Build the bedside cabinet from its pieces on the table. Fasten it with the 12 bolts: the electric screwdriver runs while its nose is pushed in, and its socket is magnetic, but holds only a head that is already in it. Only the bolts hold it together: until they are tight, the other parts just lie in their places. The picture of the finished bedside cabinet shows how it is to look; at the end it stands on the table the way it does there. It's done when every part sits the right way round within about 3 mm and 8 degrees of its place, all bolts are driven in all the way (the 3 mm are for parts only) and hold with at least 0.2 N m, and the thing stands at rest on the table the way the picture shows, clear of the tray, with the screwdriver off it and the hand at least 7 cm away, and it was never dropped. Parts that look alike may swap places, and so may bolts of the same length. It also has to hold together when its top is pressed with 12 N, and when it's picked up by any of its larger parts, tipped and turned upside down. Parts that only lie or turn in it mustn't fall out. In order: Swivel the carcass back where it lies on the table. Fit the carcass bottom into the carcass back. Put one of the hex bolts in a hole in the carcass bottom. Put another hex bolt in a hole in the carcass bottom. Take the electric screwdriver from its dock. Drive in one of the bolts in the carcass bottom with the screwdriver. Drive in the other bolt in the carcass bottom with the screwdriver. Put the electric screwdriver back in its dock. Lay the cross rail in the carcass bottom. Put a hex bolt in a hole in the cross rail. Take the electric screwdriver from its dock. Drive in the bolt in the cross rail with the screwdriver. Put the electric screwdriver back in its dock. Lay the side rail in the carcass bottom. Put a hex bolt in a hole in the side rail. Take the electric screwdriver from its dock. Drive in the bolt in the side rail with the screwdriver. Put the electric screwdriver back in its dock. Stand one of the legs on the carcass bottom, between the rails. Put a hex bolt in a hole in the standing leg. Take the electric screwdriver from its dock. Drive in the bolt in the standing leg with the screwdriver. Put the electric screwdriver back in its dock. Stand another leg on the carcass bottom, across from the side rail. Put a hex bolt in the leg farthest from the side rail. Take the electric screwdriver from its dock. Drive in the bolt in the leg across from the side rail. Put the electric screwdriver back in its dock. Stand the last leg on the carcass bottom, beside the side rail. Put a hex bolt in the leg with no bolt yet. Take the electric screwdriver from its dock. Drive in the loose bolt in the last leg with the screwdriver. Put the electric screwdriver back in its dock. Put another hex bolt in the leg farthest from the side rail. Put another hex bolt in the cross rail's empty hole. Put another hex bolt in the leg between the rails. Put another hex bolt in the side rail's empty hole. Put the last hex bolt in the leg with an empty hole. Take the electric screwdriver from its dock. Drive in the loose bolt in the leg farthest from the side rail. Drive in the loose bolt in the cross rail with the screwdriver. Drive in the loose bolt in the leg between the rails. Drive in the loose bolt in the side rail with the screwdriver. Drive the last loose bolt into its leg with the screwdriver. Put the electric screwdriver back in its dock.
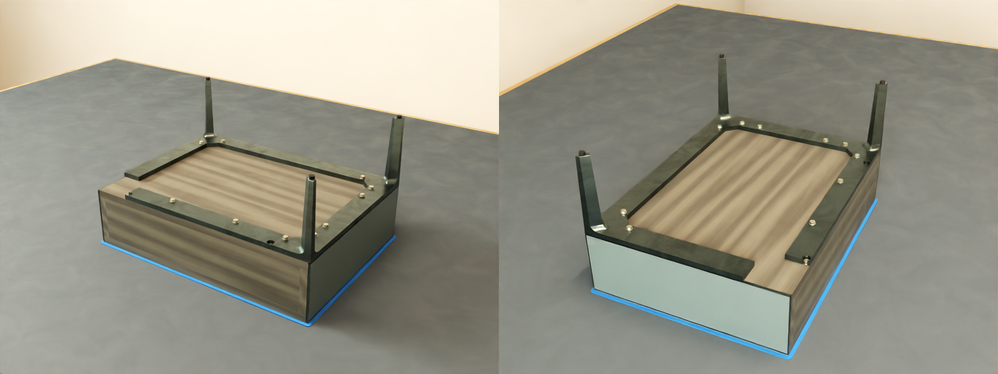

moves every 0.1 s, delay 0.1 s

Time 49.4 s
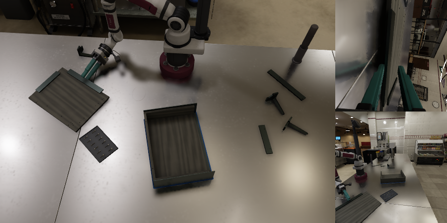C557 R402770467444527422484404478028

R496490495488500508500
R495491494490500507500
R494493492493500505500
R492496489496500503500
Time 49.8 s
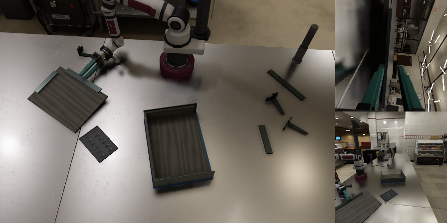C557 R400766465442510419494400492028

R492498488500500500500
R494499490504500497500
R496498495506501495500
hold
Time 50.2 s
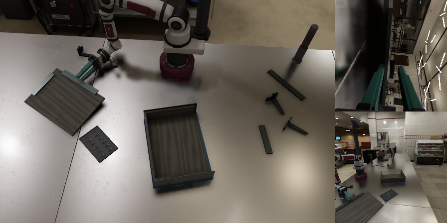C557 R397765460442511419494401491028

R499499499502500499500
hold
R500500500500500500472
hold
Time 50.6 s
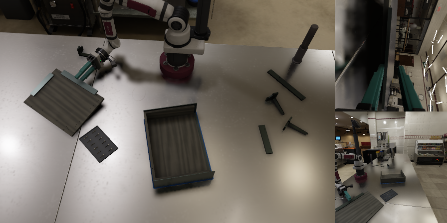C557 R397765460442515420491401488028

hold
hold
hold
hold
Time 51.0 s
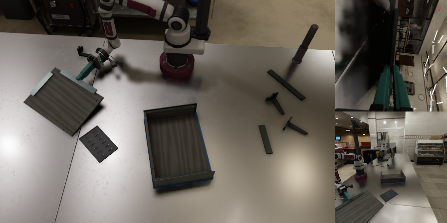C557 R397766460442515420491401488006

hold
hold
hold
hold
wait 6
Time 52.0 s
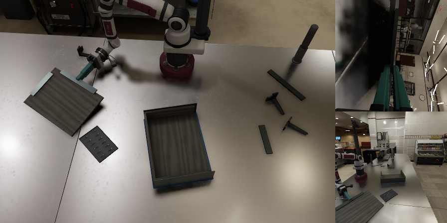C557 R397766460442516420491401487006

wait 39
R501496501499500500500
R503494503501500499500
R505489508504500497500
R508484513507500495500
R512478520509500493500
